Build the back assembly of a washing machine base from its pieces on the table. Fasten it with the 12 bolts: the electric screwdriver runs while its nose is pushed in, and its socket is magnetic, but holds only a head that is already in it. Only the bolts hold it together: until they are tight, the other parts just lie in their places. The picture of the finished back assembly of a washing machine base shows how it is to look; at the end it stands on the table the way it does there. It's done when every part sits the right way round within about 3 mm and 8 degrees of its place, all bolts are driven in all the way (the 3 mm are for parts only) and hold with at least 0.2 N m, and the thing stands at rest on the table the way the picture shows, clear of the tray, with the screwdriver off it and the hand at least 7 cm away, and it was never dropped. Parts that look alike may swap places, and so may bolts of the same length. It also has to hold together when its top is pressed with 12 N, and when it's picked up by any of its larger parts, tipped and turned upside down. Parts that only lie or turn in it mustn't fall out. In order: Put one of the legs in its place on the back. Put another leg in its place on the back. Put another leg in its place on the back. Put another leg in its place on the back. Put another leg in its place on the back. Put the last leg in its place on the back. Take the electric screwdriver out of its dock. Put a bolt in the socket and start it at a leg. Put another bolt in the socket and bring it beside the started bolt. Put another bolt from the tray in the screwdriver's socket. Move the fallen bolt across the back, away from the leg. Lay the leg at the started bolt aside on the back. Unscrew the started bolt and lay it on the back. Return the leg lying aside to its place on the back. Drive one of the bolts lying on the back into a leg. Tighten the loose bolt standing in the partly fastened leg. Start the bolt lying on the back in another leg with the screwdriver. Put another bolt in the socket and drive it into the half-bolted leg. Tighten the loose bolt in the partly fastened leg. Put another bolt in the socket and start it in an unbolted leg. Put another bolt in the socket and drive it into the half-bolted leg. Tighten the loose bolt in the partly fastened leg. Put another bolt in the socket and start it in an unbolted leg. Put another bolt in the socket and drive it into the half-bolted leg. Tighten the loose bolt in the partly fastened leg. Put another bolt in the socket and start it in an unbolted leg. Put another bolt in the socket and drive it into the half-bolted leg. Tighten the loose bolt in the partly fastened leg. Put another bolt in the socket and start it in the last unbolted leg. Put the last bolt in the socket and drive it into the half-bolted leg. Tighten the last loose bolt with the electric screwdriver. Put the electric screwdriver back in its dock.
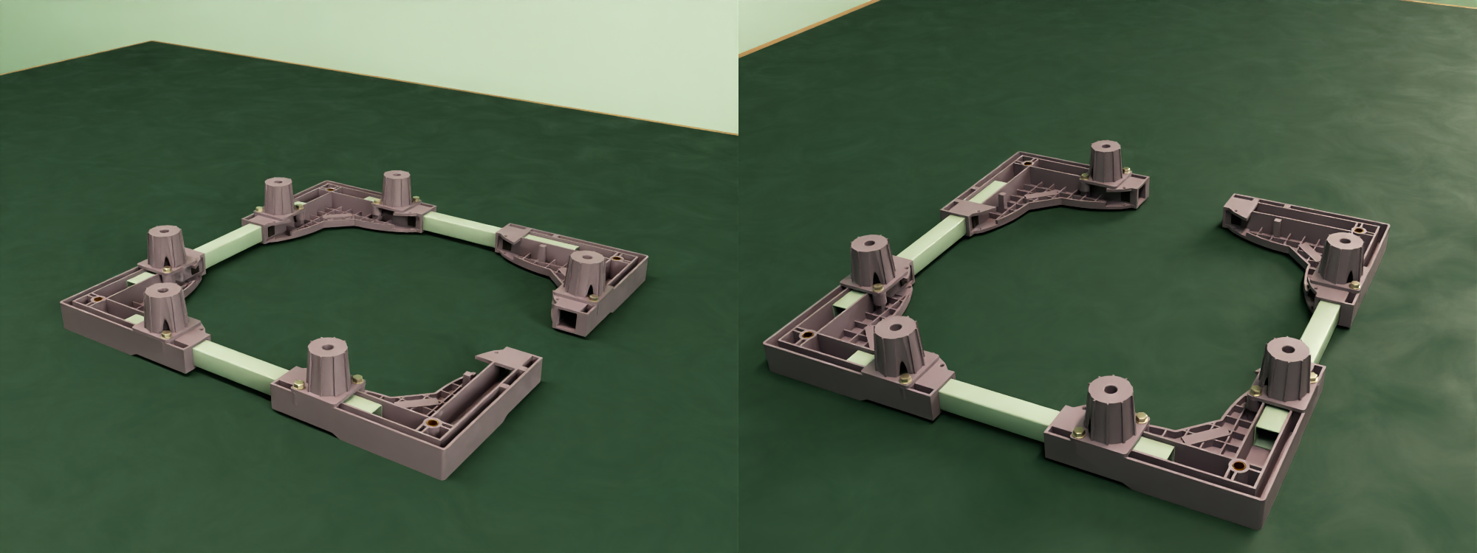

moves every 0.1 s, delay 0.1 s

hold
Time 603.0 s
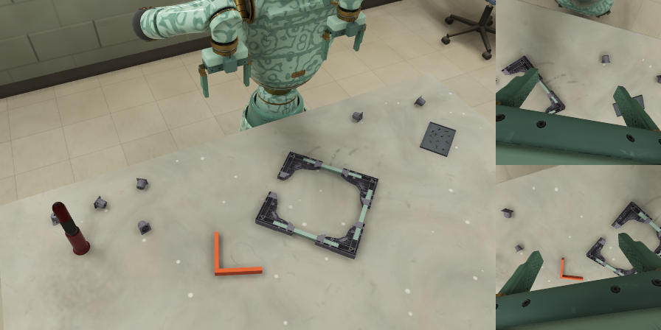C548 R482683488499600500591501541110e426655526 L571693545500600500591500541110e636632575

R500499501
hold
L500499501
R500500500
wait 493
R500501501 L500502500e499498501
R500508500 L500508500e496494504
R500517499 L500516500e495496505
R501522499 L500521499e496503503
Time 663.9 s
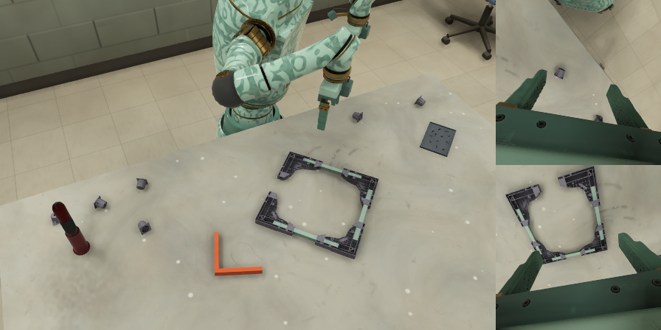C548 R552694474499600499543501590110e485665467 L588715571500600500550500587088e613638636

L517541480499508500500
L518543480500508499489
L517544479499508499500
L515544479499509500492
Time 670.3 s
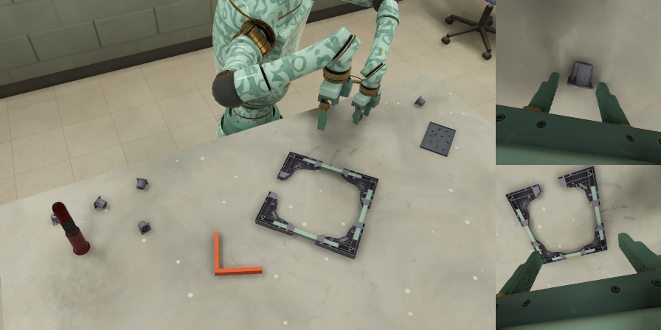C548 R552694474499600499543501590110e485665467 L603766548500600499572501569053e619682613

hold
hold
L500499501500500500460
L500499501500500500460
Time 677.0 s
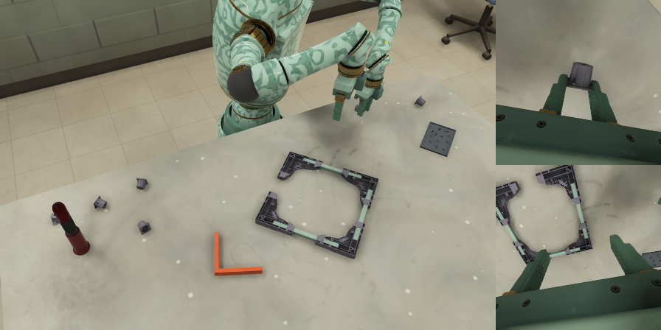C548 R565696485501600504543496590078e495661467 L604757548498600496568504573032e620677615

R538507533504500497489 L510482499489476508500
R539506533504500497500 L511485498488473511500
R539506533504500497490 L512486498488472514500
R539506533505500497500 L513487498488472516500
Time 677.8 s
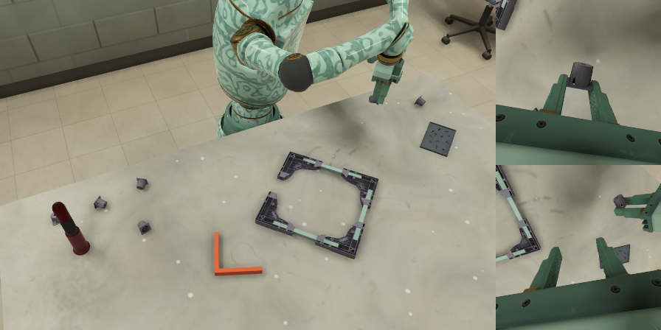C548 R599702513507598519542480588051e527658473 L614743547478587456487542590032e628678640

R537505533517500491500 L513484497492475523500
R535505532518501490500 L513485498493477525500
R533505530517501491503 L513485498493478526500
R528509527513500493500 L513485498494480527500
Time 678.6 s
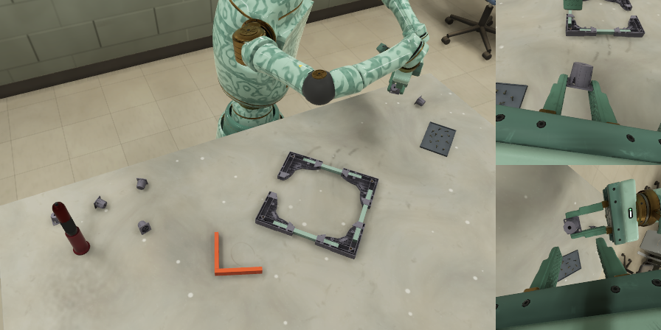C548 R624711537523583551535444575050e544674479 L625731545463551423414512550032e628691656

R502510506 L505494500498494511500
R501504503 L502497500499497505500e498510502
hold
hold
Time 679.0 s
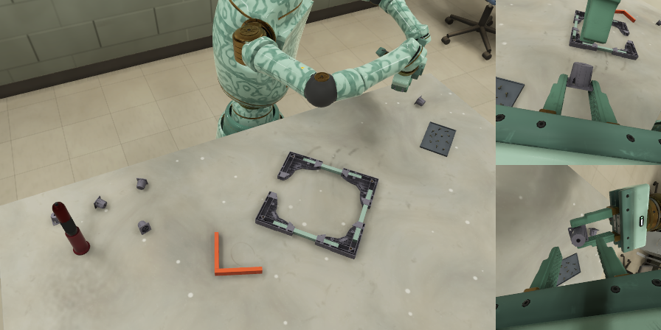C548 R625715539524582551535443575050e546677480 L627729545462544419410500543032e627697658

R499499500
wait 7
R500500501
R500502502
R501505504501500501500
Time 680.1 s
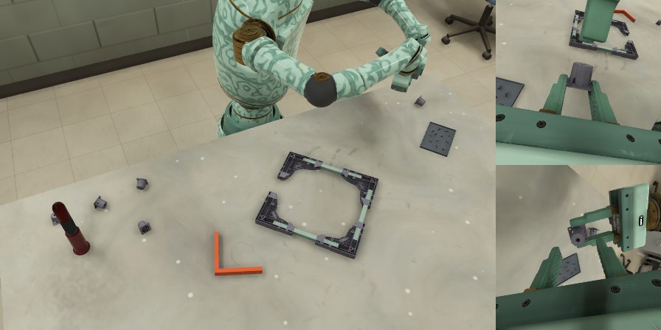C548 R625715539524582551535443574050e546677480 L627729545462544419410501543032e627698658

R502509506
R503512508501500501500
R503514509501500501500
R503513509
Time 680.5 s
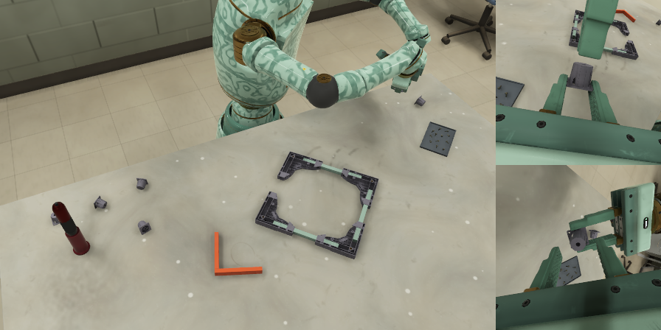C548 R626719542523582553536443574050e548679481 L627729545462544419410501543032e627698658

R502510507
R501507504
R500504502
R500501501
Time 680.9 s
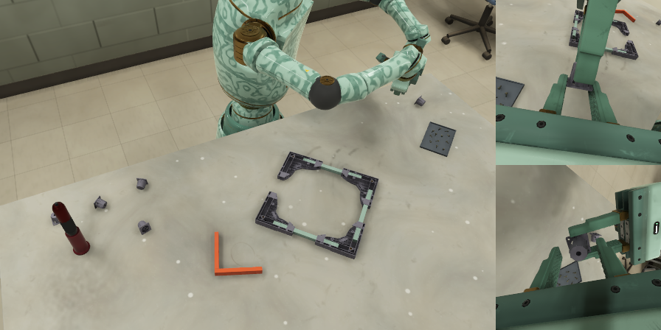C548 R627724545522582553536443573050e550682483 L627729545462544419410501543032e627698658

hold
R500499501500500500460
R500499501500500500460
R499499500500500500471
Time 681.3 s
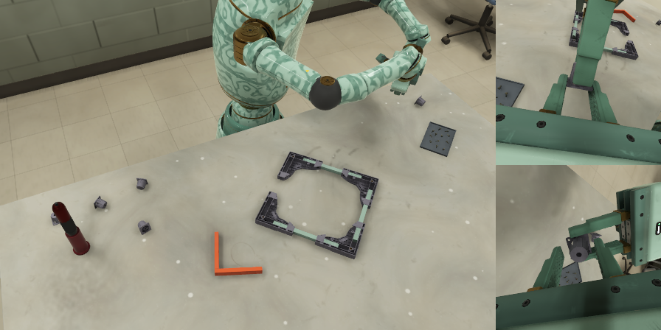C548 R627724545522582553536443573029e550682483 L627729545462544419410501543032e627698658

hold
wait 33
L500499501500500500520
hold
hold
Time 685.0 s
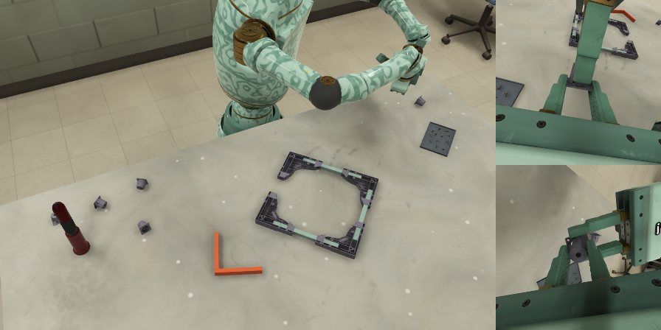C548 R627724545522582553536443573025e550682483 L627729545462544419410501543041e627698658

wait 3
R499498500 L500499501
R499495498 L501497504
R497492494500499500500 L503494509e499504508
R494488488499497498500e493492494 L506491515
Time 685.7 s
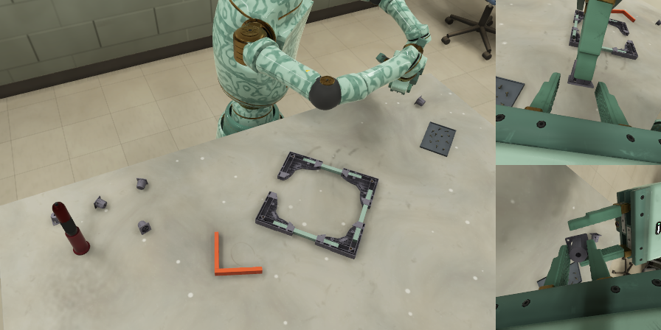C548 R627723544522582553536443573025e550681483 L627728546462544419410501543052e627698659

R491488481497492496500 L509491519500501499500
R488492472493486493500 L511493521500503494500
R485500465490480490500 L513499519502506488500
R483506459488474488500 L514506516503510482500
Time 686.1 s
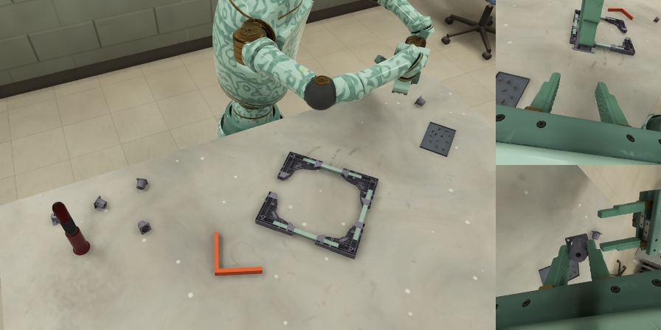C548 R624719536521583551523445580025e545679479 L631725554462545419411504544052e626697665

R481510455487470487500 L514512513504513477500
R480512453486468487500 L515515512505516473500
R480513453486467487500 L516516511506519472505
R481512454487467487500 L516517511507521472500
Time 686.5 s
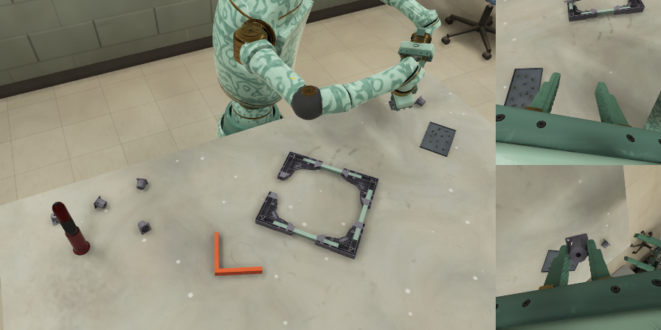C548 R616723517518588543476461589025e536683473 L638730560466562429426529561052e627694664

R481512455487466489500 L516518512507522473497
R480512454487466490500 L516517512507523475500
R480511453488466490500 L516517512508524477500
R480510450488465491500 L516517512510525478500
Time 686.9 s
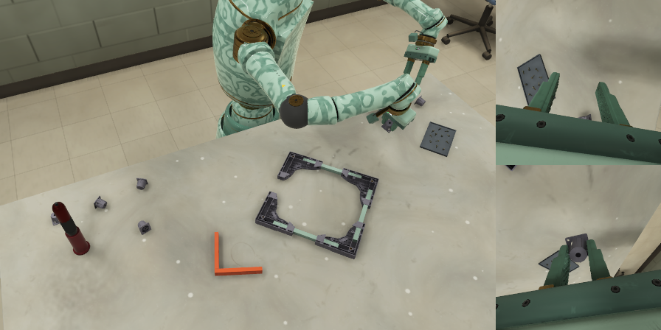C548 R607728497514593534429485569025e528688470 L646737565474581447467544583054e628692659

R480511451488465492500 L515517511510526480500
R481512452489464493500 L515516511511527481500
R482512453489464494500e490504497 L515514511512528483505
R481512453489464494500 L516514512512529485500
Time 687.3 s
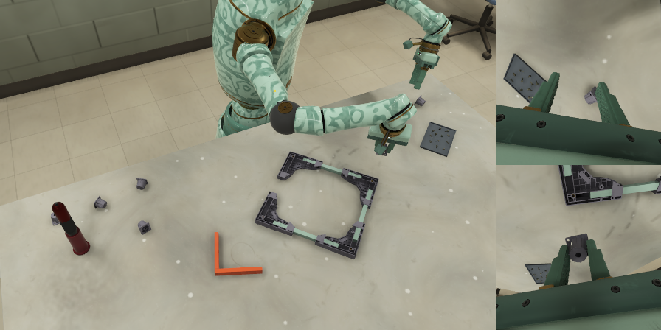C548 R599733475510596526403504523025e522691468 L653745570484594469516534593054e628691651

R481511452490464495500 L515515512512528487497
R482510454491464496500 L513513511512525489500
R482511454491464497500 L511510509511521491500
R482512454491463498500 L508507506508515494507
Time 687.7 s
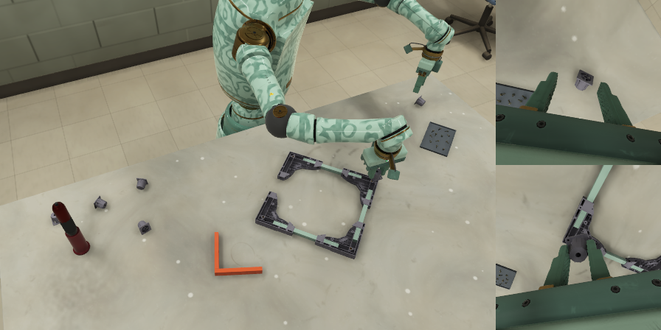C548 R591738454506598516406512468025e520693467 L660751575495599491558511581059e628692643

R482513455491463499500 L504504503505509497500
R483514457491465500500
R484515461493469500500 L500500501
R487518469495476500500
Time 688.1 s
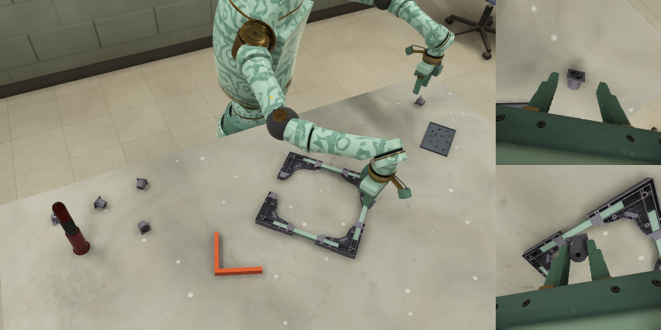C548 R583744434502600507437506422025e521696468 L662753576500600500570500571056e628692640

R492521479496484500500
R496522489497491500500
R499520497
R500514499499499500500
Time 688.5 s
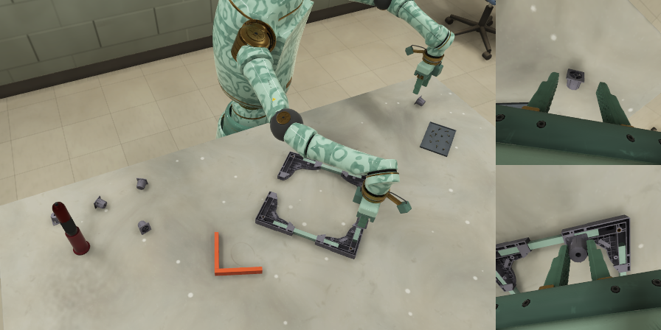C548 R579753424500600502460502408025e523699469 L663753576500600500570501571056e628692640

R500508500
hold
hold
hold
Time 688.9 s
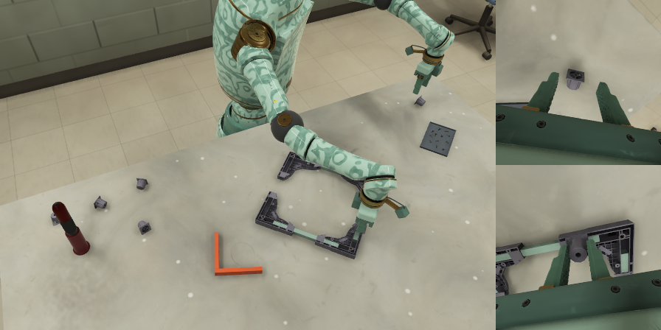C548 R579757424500600501461501408025e524701470 L663753576500600500570501572056e628692640

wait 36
R499501501
R498503501
R497504501499501499500
R497504502
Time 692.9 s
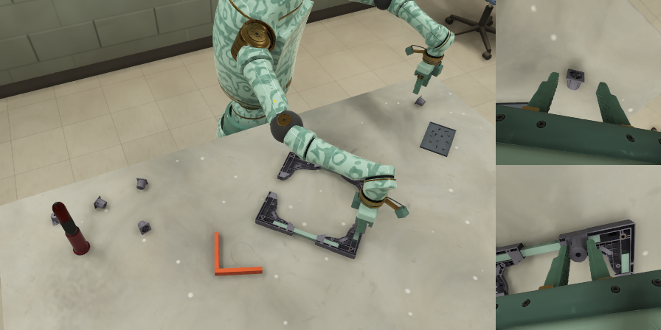C548 R579758424500600501461501408025e524702470 L663753576500600500570501572056e628692640

R497504502 L499499500
R498503501
R499504501
R499504501
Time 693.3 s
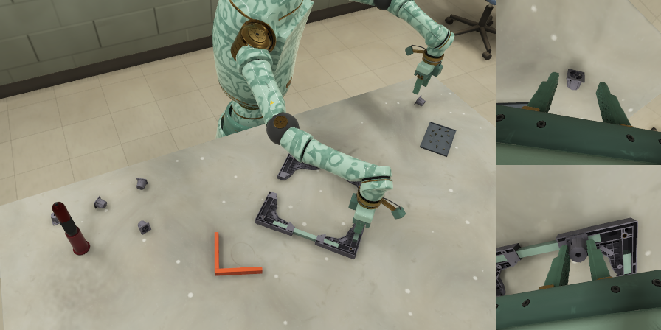C548 R578760425501600500460501408025e521703469 L663753576499600500570501572056e628692640

R500504501
R500503500
R500499500
hold
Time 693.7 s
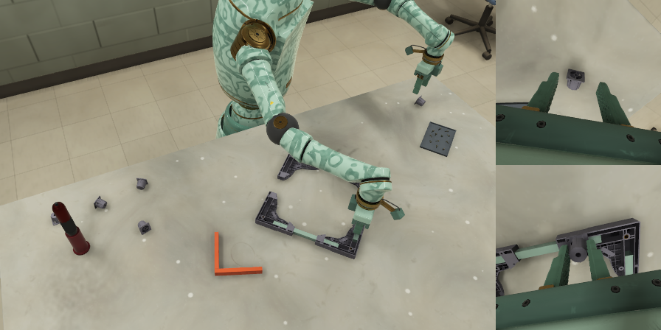C548 R578761425501600500460501408025e521703470 L662753576500600499570501572056e628692640

hold
hold
hold
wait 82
R499500501500500500519
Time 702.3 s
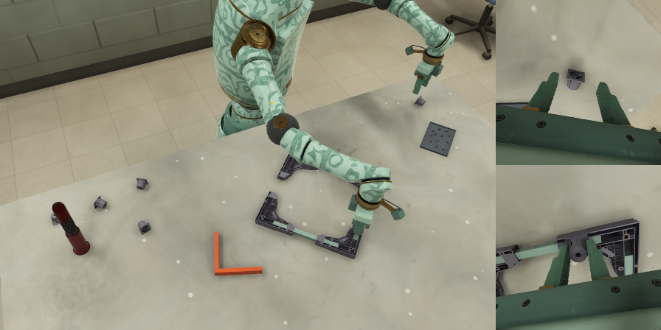C548 R578761425501600500460501408025e521703470 L662753576500600500570501572056e628692640

hold
hold
R500499500
hold
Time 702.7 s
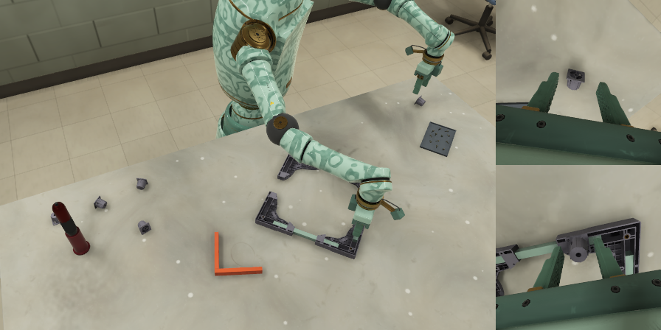C548 R578761425501600501460501408044e521703470 L662753576500600500570501572056e628692640

hold
R500497500 L500500500500500500503
R500493500 L500503500
R500488501 L500508499500501500493
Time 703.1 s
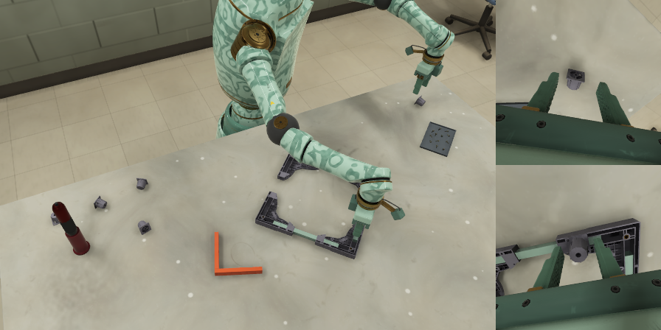C548 R578761425501600500460501408044e521703470 L663753576499600500570501572058e628692640

R499481502 L500512498
R499476507 L499514498
R498475516 L499516498
R496479526 L500516499
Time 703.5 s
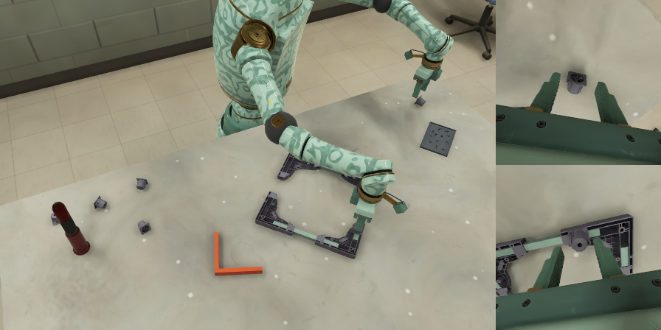C548 R578753426501600500460501408044e519701468 L663758575499600500571501571051e627695638

R494483538500500500500 L500514500
R492487547 L500512500500501499503
R491489550 L500509501
R492490552 L500506500499500500496
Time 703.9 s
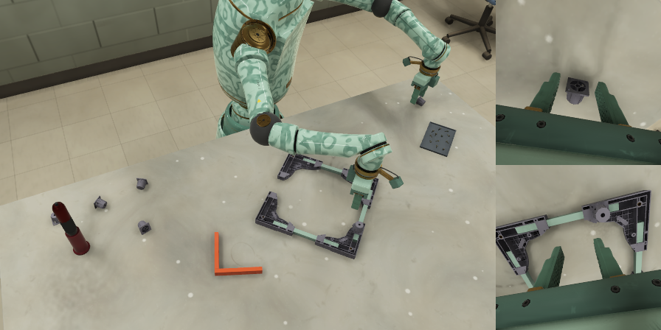C548 R576745441501600499460499408044e508699466 L663765575500600500571500571054e626699637

R493492554
R494492555 L499500500500500500460
R493491553 L499499501500500500460
R492492552 L500500500500500500490
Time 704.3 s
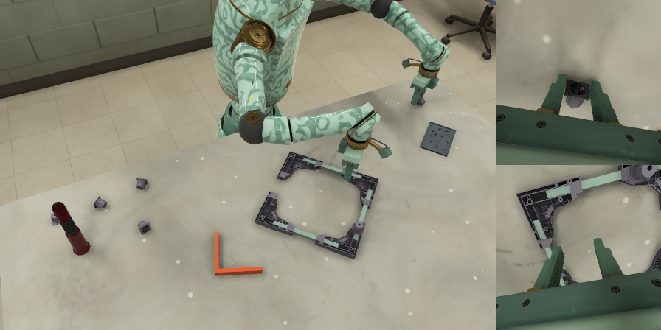C548 R573741464502600499460499408044e501697465 L663767575499600499571501570032e626700637

R492491551 L500500500500500500490
R493491551 L499499500500500500490
R493491552
R493491550
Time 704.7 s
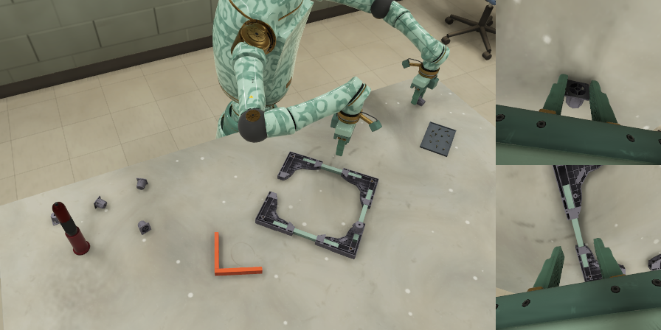C548 R570737486501600499460500408044e502695464 L663767575499600499571501570032e626700637

R494492546
R494494539
R495495529
R497496517
